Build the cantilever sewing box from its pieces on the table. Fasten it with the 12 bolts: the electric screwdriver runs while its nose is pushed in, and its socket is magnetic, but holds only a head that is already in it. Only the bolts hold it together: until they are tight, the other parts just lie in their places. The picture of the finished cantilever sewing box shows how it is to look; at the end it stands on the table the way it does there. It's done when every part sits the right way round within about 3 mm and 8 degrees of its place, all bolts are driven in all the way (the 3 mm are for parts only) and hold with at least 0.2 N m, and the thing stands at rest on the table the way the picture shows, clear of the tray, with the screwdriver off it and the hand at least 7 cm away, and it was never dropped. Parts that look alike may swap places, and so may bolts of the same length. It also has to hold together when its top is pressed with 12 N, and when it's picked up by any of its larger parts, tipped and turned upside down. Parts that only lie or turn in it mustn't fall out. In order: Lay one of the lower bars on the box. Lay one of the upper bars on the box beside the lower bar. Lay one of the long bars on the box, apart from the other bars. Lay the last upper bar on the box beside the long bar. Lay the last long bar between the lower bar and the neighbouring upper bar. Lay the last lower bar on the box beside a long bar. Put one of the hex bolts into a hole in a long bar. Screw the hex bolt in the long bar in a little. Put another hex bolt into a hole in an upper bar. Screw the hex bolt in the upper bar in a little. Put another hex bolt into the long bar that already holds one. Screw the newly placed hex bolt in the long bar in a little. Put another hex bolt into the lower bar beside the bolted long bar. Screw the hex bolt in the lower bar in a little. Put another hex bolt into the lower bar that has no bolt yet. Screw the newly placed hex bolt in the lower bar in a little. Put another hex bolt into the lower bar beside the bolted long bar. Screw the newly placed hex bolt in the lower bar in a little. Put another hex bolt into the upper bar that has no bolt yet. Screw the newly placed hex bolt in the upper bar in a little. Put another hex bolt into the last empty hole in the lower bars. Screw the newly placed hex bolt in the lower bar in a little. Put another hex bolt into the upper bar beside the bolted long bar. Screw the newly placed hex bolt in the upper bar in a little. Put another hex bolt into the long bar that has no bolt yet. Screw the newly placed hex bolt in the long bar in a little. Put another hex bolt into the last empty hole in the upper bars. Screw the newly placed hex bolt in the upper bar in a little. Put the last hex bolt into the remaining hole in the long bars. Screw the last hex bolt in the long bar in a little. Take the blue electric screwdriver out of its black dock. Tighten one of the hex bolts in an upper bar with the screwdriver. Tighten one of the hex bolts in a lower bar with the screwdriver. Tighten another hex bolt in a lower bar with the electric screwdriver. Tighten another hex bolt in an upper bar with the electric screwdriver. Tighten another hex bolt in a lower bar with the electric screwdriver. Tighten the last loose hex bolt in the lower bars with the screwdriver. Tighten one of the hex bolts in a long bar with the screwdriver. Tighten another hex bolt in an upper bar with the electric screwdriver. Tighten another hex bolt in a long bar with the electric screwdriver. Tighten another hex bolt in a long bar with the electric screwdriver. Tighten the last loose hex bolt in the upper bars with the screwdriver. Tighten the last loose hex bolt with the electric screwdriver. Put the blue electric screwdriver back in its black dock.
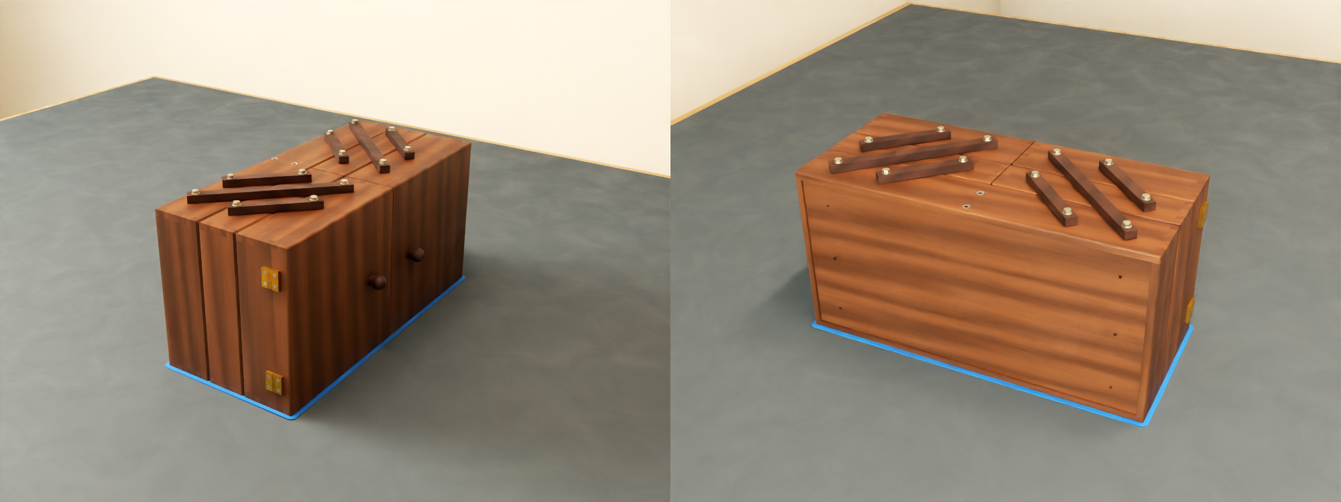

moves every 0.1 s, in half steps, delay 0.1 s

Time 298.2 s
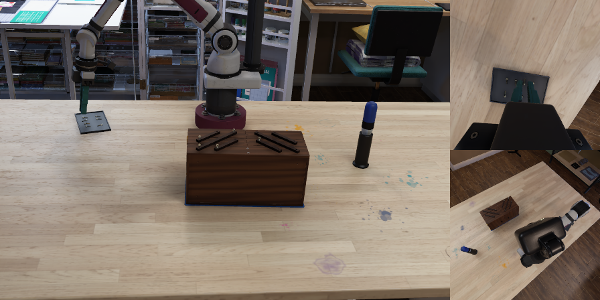C529 R393694660487599494458500591010

hold
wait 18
R500502500
R504506501
R507512505500502500500
